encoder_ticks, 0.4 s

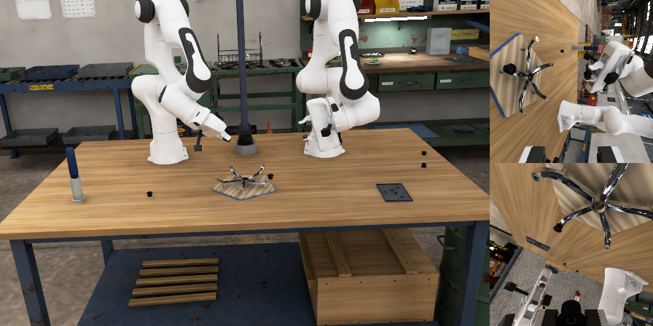R joints -12 -7 41 151 89 47 18, 416 -72 966, -1 78 -63, -88 -30 -36, 22. L joints 2 -3 -9 155 77 79 -62, 422 220 984, 1 -97 -26, 0 -26 97, 42. Camera 2078 5 1493, -93 -1 -36, 1 100 -4
1912,1970,2512,3769,3055,2582,2254,22,2071,2018,1946,3808,2922,2950,1345,42

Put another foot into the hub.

1921,1994,2570,3762,2755,2393,2361,0,2010,2006,1896,3799,2746,2878,1367,42
